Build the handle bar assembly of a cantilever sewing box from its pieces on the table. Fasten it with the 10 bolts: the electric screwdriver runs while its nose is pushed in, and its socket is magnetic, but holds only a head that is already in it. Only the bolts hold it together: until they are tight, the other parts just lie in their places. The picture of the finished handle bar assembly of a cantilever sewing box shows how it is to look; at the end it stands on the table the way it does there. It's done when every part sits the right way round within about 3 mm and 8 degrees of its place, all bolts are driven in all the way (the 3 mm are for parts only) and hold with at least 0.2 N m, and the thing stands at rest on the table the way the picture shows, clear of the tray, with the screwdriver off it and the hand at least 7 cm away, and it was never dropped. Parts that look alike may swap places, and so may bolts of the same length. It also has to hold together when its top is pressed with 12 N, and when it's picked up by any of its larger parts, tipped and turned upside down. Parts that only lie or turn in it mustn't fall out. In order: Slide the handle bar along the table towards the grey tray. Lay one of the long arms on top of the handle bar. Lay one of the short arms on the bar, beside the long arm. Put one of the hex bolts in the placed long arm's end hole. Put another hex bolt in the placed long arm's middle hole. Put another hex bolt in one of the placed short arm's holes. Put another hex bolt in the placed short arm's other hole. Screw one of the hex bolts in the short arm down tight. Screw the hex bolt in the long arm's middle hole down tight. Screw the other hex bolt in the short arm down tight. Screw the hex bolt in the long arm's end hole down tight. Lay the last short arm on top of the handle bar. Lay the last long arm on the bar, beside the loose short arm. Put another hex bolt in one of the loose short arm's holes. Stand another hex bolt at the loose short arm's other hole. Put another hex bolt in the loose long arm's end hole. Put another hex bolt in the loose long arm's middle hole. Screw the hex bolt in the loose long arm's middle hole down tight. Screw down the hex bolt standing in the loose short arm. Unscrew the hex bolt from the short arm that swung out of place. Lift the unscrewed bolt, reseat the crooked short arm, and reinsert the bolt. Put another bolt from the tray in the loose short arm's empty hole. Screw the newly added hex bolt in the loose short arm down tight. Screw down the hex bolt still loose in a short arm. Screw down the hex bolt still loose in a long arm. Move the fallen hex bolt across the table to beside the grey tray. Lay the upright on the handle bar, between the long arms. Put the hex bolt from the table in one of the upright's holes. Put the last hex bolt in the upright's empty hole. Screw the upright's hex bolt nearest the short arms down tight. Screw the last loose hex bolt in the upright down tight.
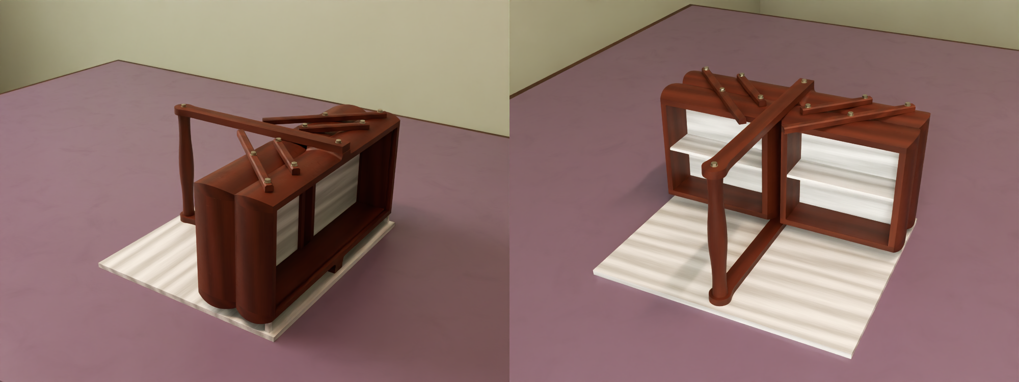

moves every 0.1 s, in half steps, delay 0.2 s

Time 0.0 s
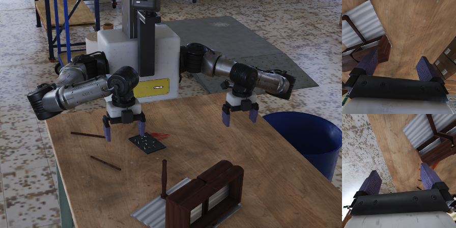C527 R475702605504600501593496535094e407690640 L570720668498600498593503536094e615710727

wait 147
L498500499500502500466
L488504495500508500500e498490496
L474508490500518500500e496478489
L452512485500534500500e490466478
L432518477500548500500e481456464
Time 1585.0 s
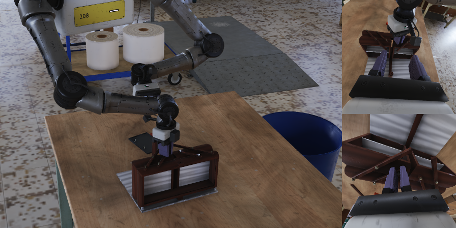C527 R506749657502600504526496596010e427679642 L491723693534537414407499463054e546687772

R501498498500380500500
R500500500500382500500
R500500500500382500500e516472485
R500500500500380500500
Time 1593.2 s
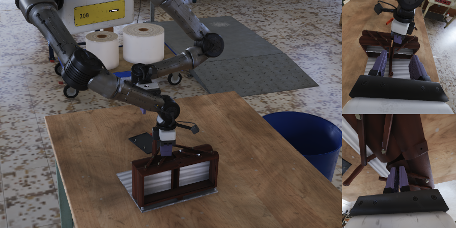C527 R504749653500600496520496402006e438658634 L491723693534537414407499463054e546687772

hold
hold
hold
hold
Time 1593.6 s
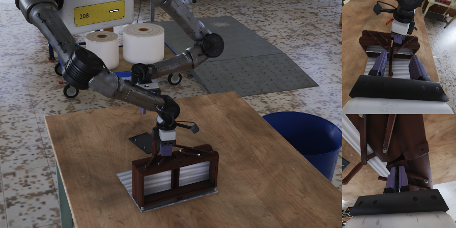C527 R504749653500600496520496402006e438658634 L491723693534537414407499463054e546687772

hold
hold
hold
R500500500500526500500
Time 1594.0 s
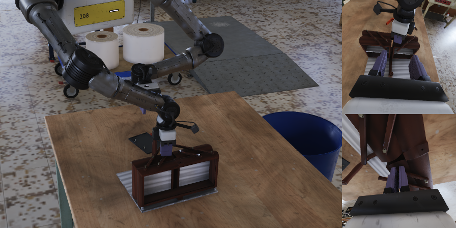C527 R504749653500600496520496402006e438658634 L491723693534537414407499463054e546687772

R500500500500574500500
R500502500500606500500
R500502500500616500500
R500502500500618500500e490516502
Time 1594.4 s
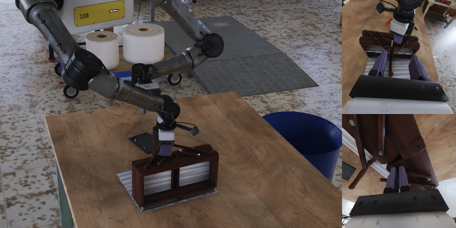C527 R503749654499600496484496401006e437660634 L491723693534537414407499463054e546687772

R500502500500618500500
R499500502500616500500
R499500502500618500500
R500500503501618498500e489518506
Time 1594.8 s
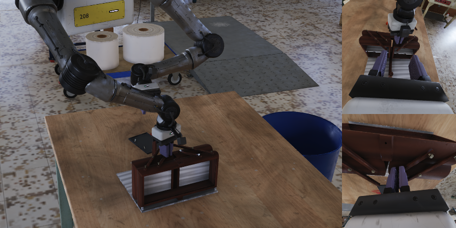C527 R502749655496600499409496459006e434664635 L491723693534537414407499463054e546688772

R502500501501618498500
R502500501500618500500
R502500501500616500500
R502500501501618498500
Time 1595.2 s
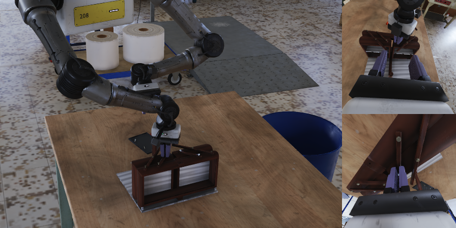C527 R503749657497600502411496545006e432669636 L491723693534537414407499463054e546687772

R504500501501618498500e488522511
R504500501500618500500
R504500501500616500500
R503500500500618497500
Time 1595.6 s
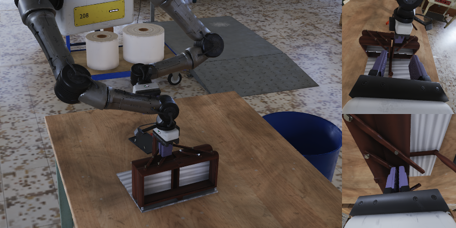C527 R505749657499600504478496597006e429674639 L491723693534537414407499463054e546687772

R504500498500618497500e487524515
R504500498500618497500
R504500498498618499500
R504500498498618499500
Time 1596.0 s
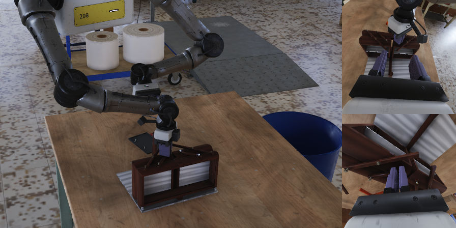C527 R506749656502600503552496585006e426680643 L491723693534537414407499463054e546687772

R503500497498618499500e490526523
R503500497498618499500
R503500497500618500500
R500500497498618499500e492526530
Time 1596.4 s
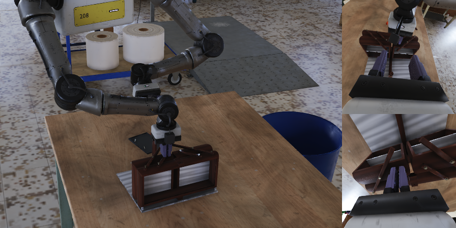C527 R506749655504600500599496513006e424686648 L491723693534537414407499463054e546687772

R500500497498618499500
R500500497500616500500
R500500497500616500500
R498500499500566500514
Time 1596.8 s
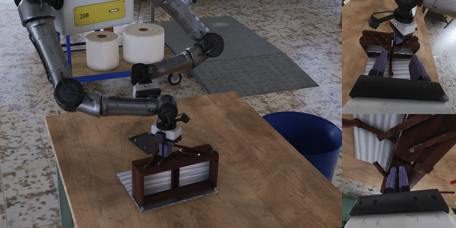C527 R505749653502600497565496424006e423692656 L491723693534537414407499463054e546687772

R500500500500472500504
R500498500500404500500
R498498499500382500500
R501498498500380500500
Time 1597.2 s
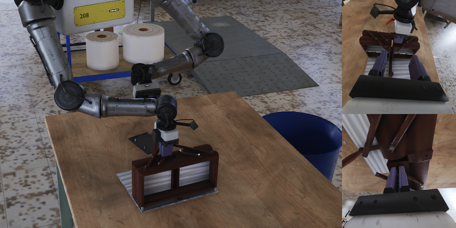C527 R505749653503600497568496427014e423693657 L491723693534537414407499463054e546687772

R500500500500382500500e507470461
R502500501500382500500
R498500499500382500500
R500500500500382500500
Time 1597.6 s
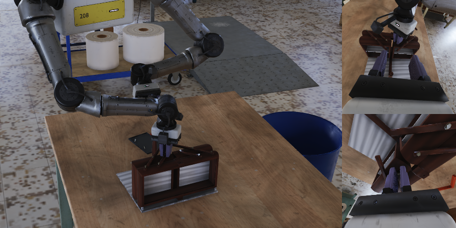C527 R506749654504600499600496508010e424687649 L491723693534537414407499463054e546687772

R500500500500382500500e512468471
R500500500502384501500
R500498497502384501500
R500500500500382500500
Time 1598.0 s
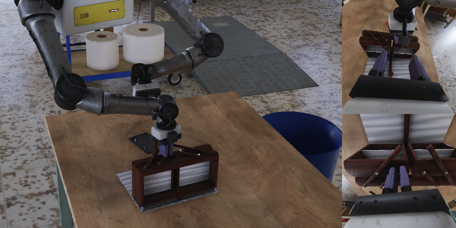C527 R506749656504600502566496575010e426680643 L491723693534537414407499463054e546687772

R499500502500382500500
R499500502500382500500e514470481
R501500498500382500500
R501500498500382500500
